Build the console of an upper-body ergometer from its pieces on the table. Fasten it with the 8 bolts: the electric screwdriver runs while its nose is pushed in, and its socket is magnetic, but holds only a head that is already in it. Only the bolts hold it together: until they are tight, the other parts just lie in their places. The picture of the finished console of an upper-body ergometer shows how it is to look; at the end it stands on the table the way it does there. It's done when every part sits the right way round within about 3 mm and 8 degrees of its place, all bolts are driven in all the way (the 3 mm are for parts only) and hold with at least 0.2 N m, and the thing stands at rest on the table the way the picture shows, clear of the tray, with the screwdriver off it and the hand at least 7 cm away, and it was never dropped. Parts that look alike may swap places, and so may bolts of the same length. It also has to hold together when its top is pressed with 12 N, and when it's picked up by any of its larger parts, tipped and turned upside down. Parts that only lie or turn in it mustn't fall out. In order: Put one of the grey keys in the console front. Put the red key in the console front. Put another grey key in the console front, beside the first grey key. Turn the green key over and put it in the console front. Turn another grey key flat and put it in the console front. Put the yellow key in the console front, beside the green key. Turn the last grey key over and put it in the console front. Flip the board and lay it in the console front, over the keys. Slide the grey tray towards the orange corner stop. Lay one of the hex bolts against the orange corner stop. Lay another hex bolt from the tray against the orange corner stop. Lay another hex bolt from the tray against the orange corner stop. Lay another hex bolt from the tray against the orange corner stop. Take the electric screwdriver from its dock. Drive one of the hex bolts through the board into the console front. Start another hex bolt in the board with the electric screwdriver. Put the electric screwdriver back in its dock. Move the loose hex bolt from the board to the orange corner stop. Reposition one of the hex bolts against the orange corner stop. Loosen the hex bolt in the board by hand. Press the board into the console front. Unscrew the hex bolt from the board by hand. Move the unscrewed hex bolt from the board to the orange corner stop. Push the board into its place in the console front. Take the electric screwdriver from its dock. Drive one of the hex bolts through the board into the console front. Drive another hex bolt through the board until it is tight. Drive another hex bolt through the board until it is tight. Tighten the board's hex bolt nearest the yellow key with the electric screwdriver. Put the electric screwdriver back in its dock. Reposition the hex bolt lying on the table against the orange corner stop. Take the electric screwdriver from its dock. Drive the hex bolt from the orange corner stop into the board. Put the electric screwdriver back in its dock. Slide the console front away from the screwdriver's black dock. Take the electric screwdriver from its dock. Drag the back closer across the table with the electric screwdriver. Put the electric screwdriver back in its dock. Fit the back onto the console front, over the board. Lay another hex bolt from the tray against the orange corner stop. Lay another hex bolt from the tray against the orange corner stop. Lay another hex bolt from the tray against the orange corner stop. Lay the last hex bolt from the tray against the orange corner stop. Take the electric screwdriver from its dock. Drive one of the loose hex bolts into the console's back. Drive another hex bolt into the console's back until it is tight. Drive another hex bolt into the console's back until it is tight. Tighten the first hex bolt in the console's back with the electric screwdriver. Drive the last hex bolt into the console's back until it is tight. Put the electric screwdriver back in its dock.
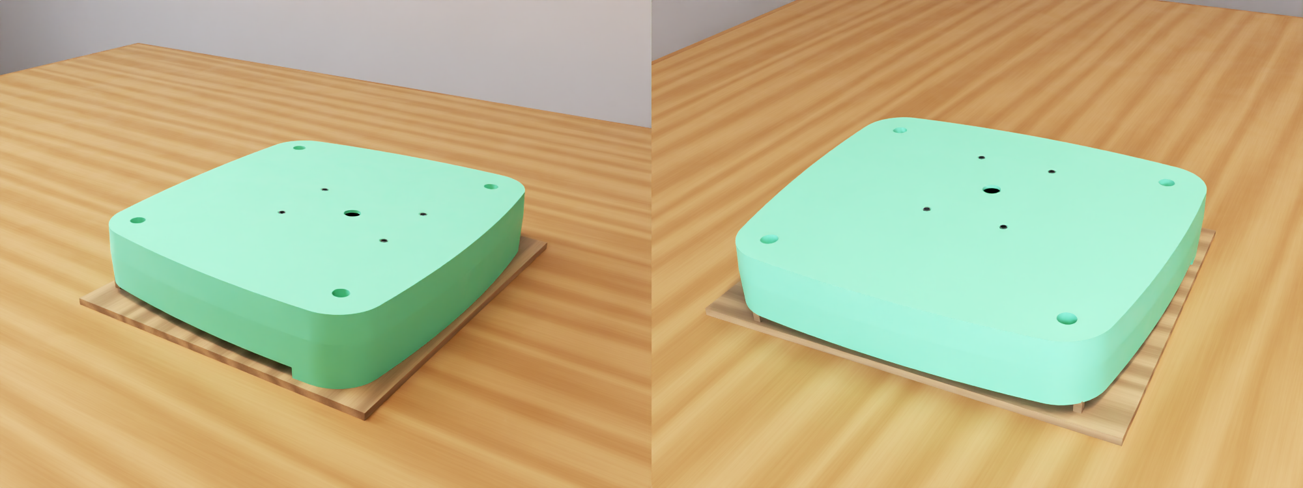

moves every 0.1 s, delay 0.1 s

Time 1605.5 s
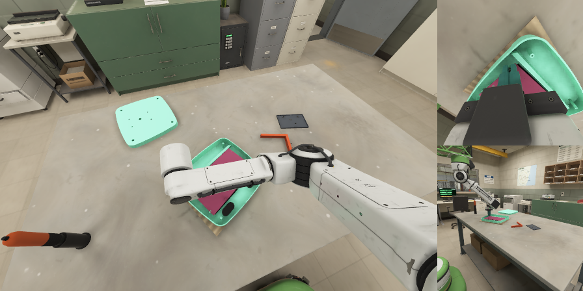C556 R471643296499600499478500598005e557589295 E480556

hold
R500500500500500500505
hold
hold
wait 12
R500500500500494500500
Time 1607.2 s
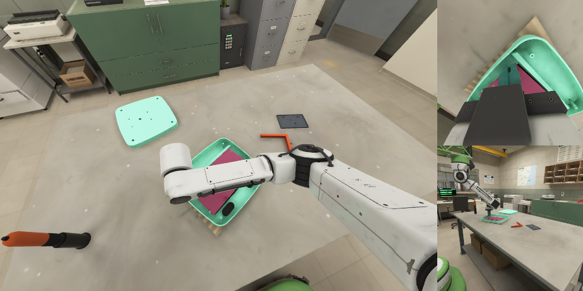C556 R471643296499600499478500598005e557589295 E480556

R500500500500479500500
R500500500500466500500
R500500500501460500500
R500500499501459500500
R500500499500459500500
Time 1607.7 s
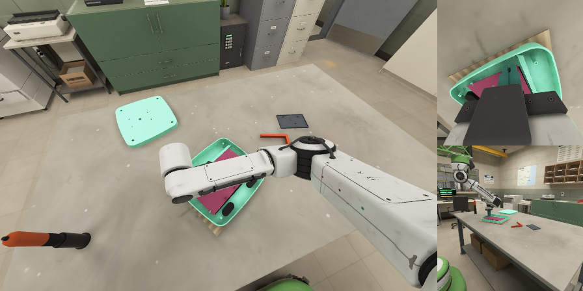C556 R471643296499600500435500576005e557582301 E480556

R500500499500459500500
R500500499500459500500
R500500499500459500500
R500500499499459500500
R500499499499459500500
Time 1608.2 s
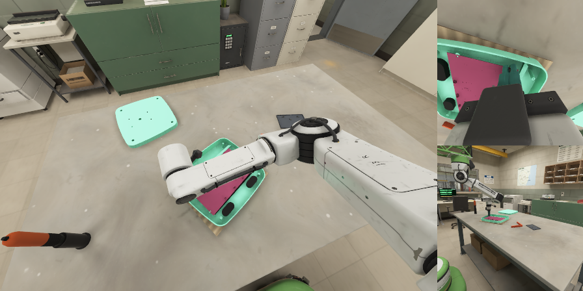C556 R471643296500600500402500520005e556574306 E480556

R501499499500459500500
R500499499500465500500
R500499499499480500500
hold
hold
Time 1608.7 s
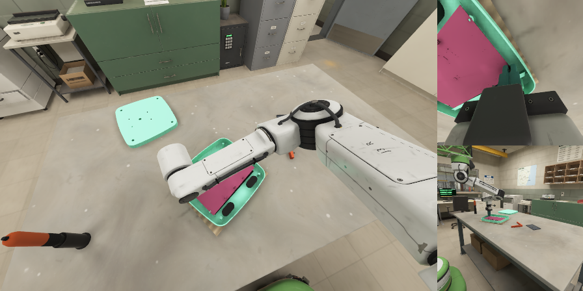C556 R471643296500600500409500459005e554566310 E480556

R500499499500500500500
hold
hold
R500499499499501500514e513587447
R500499499499501500507
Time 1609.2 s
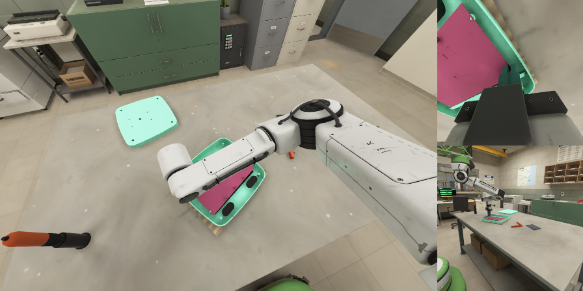C556 R471643296500600500409500458005e555572307 E480556

hold
hold
R501500503501501500496
hold
hold
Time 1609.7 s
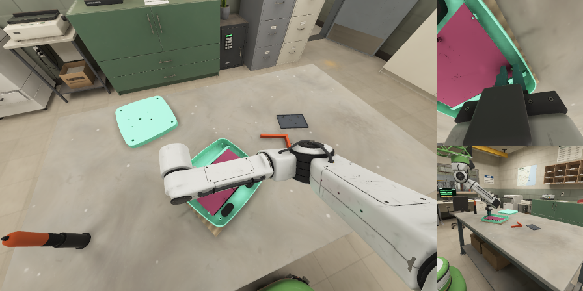C556 R471643296499600499409499458012e557587297 E480556

hold
hold
hold
hold
R500500499500500500497
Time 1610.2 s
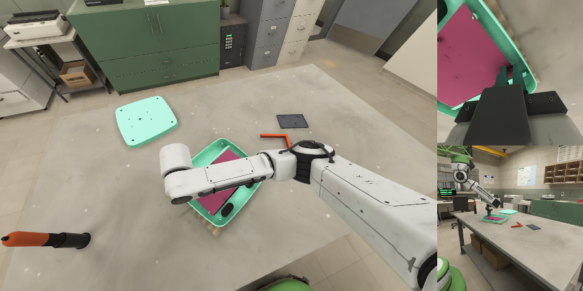C556 R471643296500600499409499459014e557587297 E480556

hold
hold
R500499500
hold
hold
